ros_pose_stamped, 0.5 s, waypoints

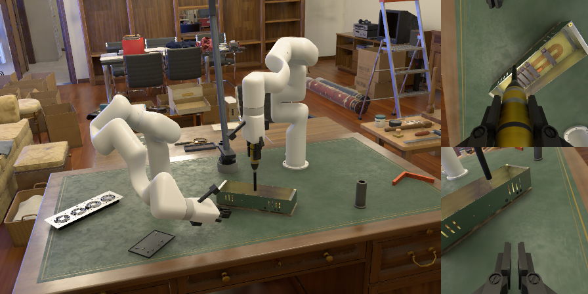R 522 -148 71, -26 89 -38, 96 20 -19, 8. L 446 -2 262, 1 0 -100, -98 -19 -1, 32. Camera 1867 -446 856, -91 20 -36, 23 97 -5
right_pose: {position: {x: 0.5225, y: -0.1483, z: 0.0711}, orientation: {x: -0.566, y: -0.610, z: -0.285, w: 0.476}}
right_gripper: {position: 0.0080}
left_pose: {position: {x: 0.4462, y: -0.0019, z: 0.2624}, orientation: {x: -0.773, y: 0.635, z: -0.004, w: 0.000}}
left_gripper: {position: 0.0324}

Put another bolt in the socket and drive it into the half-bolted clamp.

right_pose: {position: {x: 0.5316, y: -0.2287, z: 0.0733}, orientation: {x: -0.819, y: -0.392, z: -0.063, w: 0.414}}
right_gripper: {position: 0.0090}
left_pose: {position: {x: 0.3829, y: 0.0750, z: 0.2305}, orientation: {x: -0.773, y: 0.634, z: -0.001, w: 0.001}}
left_gripper: {position: 0.0000}
